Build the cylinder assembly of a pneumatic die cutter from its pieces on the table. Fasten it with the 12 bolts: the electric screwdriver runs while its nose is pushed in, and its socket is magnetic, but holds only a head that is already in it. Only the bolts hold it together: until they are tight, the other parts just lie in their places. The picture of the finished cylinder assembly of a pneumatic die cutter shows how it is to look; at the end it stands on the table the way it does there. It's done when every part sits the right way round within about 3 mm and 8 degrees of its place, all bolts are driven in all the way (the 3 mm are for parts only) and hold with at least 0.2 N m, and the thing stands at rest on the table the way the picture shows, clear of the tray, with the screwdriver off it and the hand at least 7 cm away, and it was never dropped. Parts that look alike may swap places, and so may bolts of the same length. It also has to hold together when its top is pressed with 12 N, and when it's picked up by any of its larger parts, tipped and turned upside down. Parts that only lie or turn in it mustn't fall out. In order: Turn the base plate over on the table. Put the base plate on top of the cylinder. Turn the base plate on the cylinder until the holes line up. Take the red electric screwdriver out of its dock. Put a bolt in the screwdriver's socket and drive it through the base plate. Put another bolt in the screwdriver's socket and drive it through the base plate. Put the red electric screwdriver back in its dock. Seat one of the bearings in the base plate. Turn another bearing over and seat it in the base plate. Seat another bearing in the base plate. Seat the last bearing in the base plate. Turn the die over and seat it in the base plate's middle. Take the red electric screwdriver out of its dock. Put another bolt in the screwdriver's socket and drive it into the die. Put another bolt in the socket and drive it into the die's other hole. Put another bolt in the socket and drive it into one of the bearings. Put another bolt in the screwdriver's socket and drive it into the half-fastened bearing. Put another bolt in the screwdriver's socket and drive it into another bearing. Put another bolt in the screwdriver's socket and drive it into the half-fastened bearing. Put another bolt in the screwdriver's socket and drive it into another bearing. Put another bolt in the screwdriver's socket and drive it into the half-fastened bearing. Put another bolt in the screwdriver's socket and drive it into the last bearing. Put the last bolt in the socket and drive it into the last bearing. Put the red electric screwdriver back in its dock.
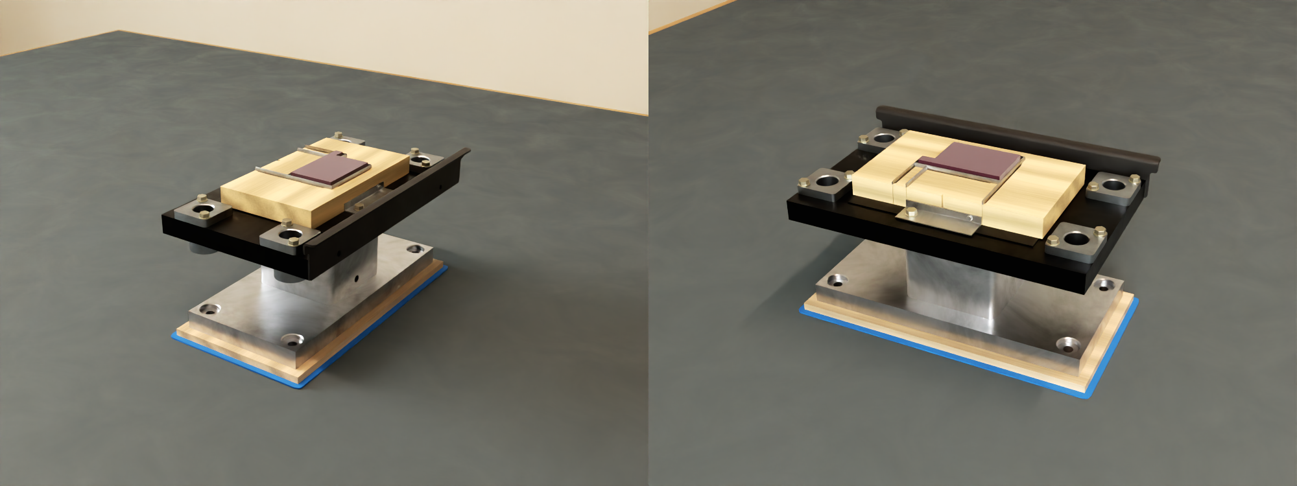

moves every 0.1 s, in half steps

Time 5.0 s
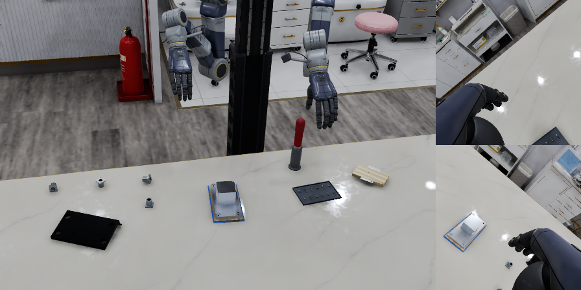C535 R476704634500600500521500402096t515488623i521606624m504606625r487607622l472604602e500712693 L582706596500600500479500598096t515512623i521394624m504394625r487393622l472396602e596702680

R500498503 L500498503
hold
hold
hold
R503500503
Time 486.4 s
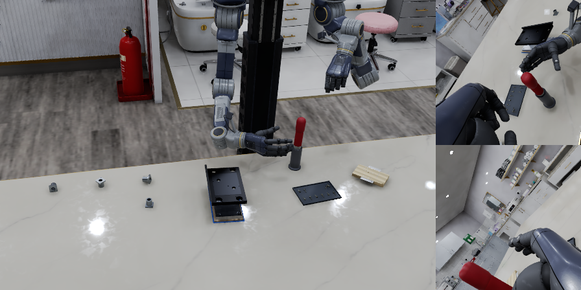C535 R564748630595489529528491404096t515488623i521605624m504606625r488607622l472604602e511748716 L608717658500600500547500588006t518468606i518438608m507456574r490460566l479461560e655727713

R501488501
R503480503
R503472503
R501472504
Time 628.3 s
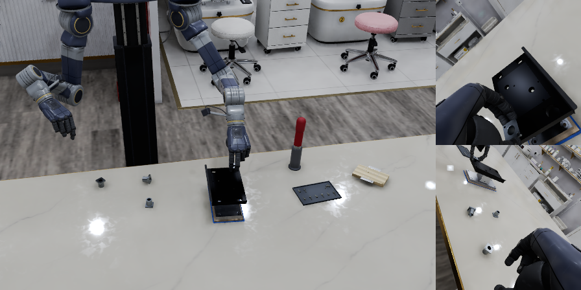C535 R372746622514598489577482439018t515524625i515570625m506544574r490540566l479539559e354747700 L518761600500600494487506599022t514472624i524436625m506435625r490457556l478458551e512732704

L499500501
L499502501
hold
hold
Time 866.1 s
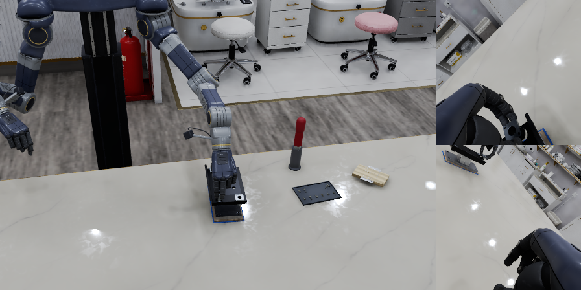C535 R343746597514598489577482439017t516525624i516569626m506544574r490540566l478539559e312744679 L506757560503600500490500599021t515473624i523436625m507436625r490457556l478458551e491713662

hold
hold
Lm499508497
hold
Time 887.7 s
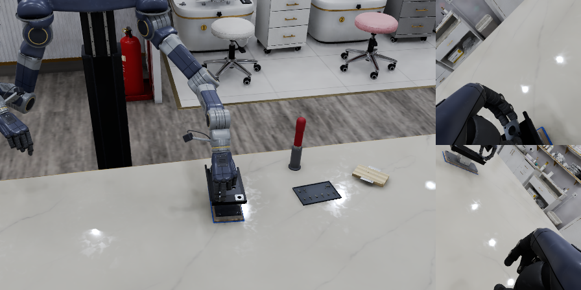C535 R343746597514598489577482439017t516525624i516569626m506544574r490540566l478539559e312744679 L506759560503600501487500599021t515472624i524436626m507436625r490457556l478458551e491713663

hold
hold
hold
hold
hold
hold
hold
hold
Lt501483495
hold
hold
hold
hold
hold
hold
Li498510497
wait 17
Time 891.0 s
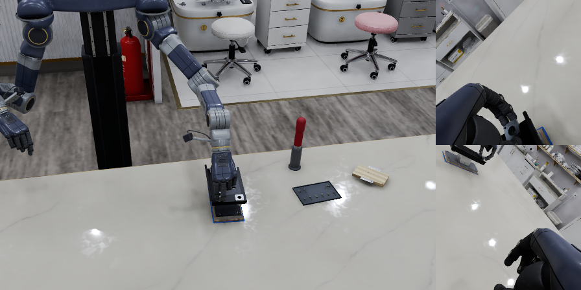C535 R343746597514598489577482439017t516525624i516569626m506544574r490540566l478539559e312744679 L506759560503600501487500599021t515472624i523436626m507436625r490457556l478458551e491713663

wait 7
Lm500508496
hold
Li499509497
Lm499508497
hold
hold
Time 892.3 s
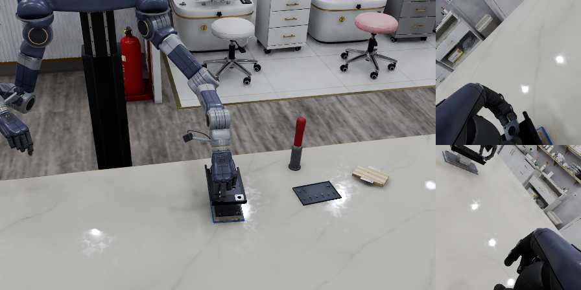C535 R343746597514598489577482439017t516525624i516569626m506544574r490540566l478539559e312744679 L506759560503600501487500599021t515472624i523436625m507436625r490457556l478458551e491713663

hold
Lt500483495
hold
hold
Lt501483495
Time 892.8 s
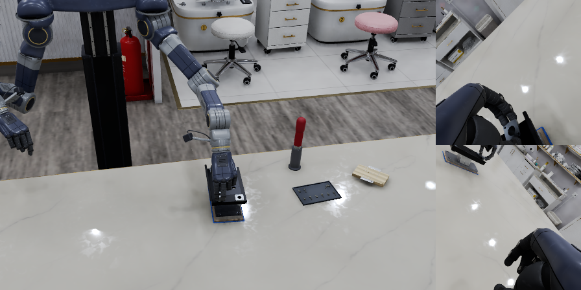C535 R343746597514598489577482439017t516525624i516569626m506544574r490540566l478539559e312744679 L506759560503600501487500599021t515472624i523436625m507436625r490457556l478458551e491713663

hold
Lt502483495
hold
hold
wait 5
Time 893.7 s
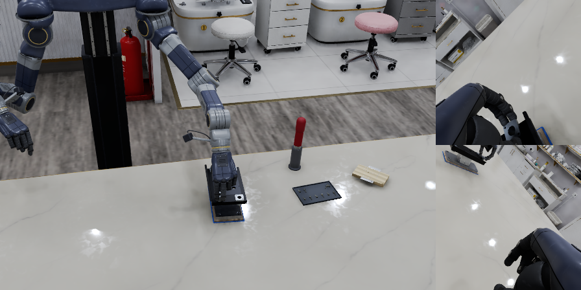C535 R343746597514598489577482439017t516525624i516569626m506544574r490540566l478539559e312744679 L506759560503600501487500599021t515472624i523436625m507436625r490457556l478458551e491713663

L499502504499502501500
L497506503
L499506501504502501500
L500506500511502503500
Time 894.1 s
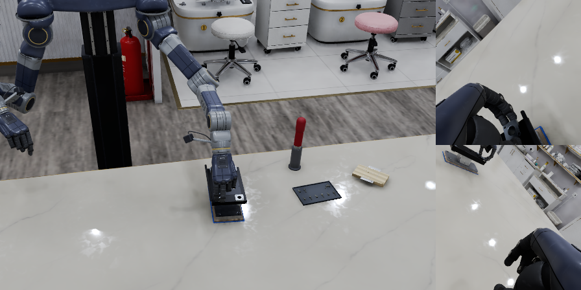C535 R343746597514598489577482439017t516525624i516569626m506544574r490540566l478539559e312744679 L506761560502600502489498599021t515472624i523436625m507436625r490457556l478458551e491713662

L500504497518502501500
L500502494521500501500
L499500501506500500500
L497498508484500499500
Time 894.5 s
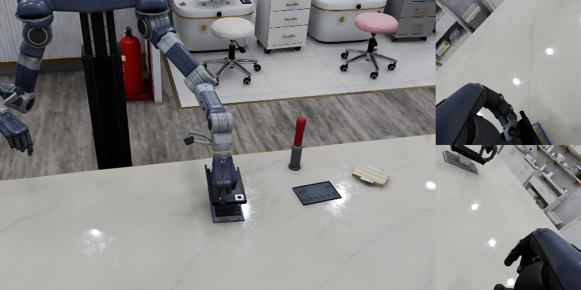C535 R343746597514598489577482439017t516525624i516569626m506544574r490540566l478539559e312744679 L506761559501600509489491599021t515473624i523437625m506436625r490457556l478458551e489708656

L499498513475500497500
L499500516472500497500
L499502516470500496500
L497502514476500496500
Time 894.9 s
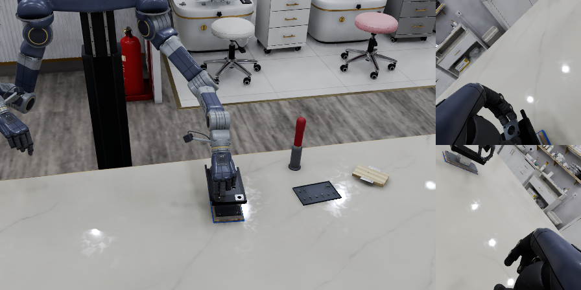C535 R343746597514598489577482439017t516525624i516569626m506544574r490540566l478539559e312744679 L506761561504599488489512599021t515471624i523435626m507435625r490457556l478458551e491719668

L494502506494500492500t502484496i499510497
L494502500514498489500t502486496i499512497m499511496
L496500496521498490500
L497502494521498496500
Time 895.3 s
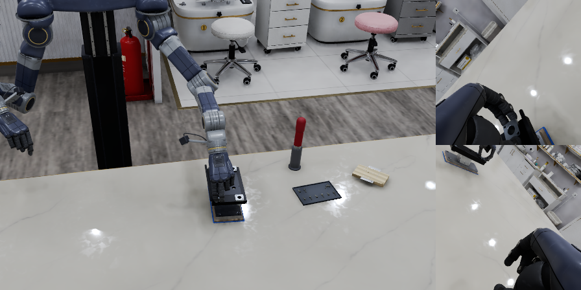C535 R343746597514598489577482439017t516525624i516569626m506544574r490540566l478539559e312744679 L506761560511599497489505599021t515472624i524436626m506435625r490457556l478458551e490718666

L501502499511500511500t502485496i499510497
L508500503501500524500t502483496m500509497
L508498506497500525500
L506498506499500518500
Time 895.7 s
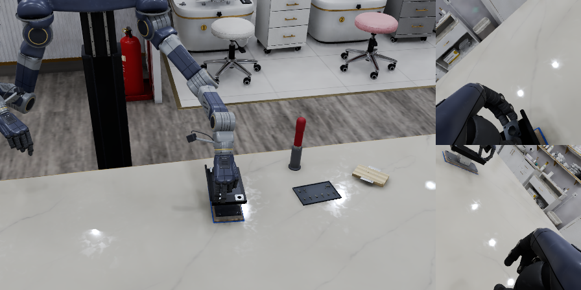C535 R343746597514598489577482439017t516525624i516569626m506544574r490540566l478539559e312744679 L506761560496600499489501599021t515472624i524436626m507435625r490457556l478458551e490715663

L499498504500500500500t502483495m499509496
L493498501501500484500i498510497e503498503
L493498501500500486500
L499500501500500494500
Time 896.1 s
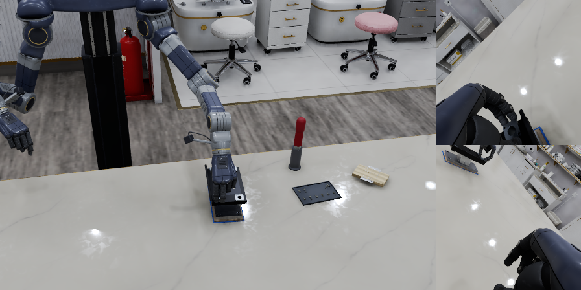C535 R343746597514598489577482439017t516525624i516569626m506544574r490540566l478539559e312744679 L506761560502600499489501599021t515472624i524436626m506436625r490457556l478458551e491715663

hold
hold
L499498501
hold
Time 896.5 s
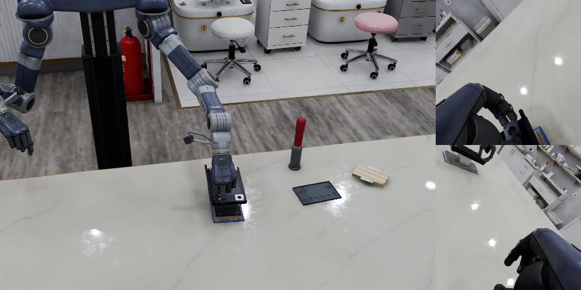C535 R343746597514598489577482439017t516525624i516569626m506544574r490540566l478539559e312744679 L506762560502600500489501599021t515472624i524436626m506436625r490457556l478458551e491715663

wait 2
Lm500508497
hold
Lt501485496i499508497m500507497
Lt501494499i500503499m500503499
Lt500501500i500499500m499500500
